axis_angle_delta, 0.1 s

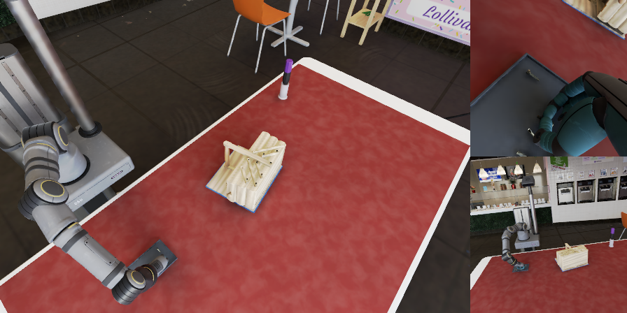R 531 2 1, -26 -13 -96, 1 99 -14, 0, tips 15 34 90, 16 45 91, 6 36 59. Base. Camera 892 -31 946, -40 46 -79, 74 67 1

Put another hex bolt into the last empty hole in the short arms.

position: 0.0 -0.1 0.9; rotation: -0.33 0.25 -0.91 0.1; thumb: 0.0 0.2 0.0; index: 0.0 -0.1 0.0; middle: 0.0 0.0 0.1
base: 0.0 0.0 0.0
